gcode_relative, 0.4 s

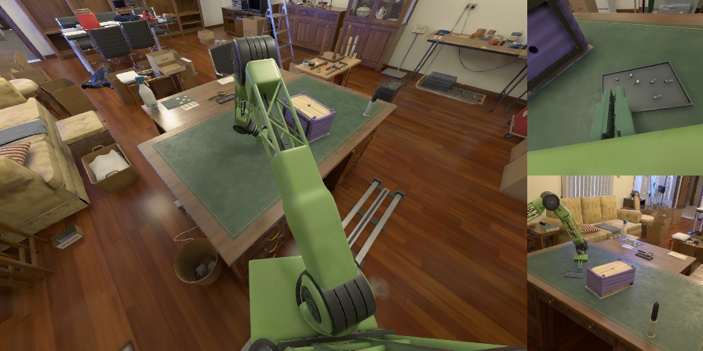R 851 27 39, -15 -85 -50, -99 17 0, 6. Base. Head -5 50. Camera 17 188 737, 64 -6 -77, -9 -100 0

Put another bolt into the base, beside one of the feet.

G91 G1 X33.1 Y-13.8 Z60.5 A7.8 B-6.4 C-10.2 S0.0
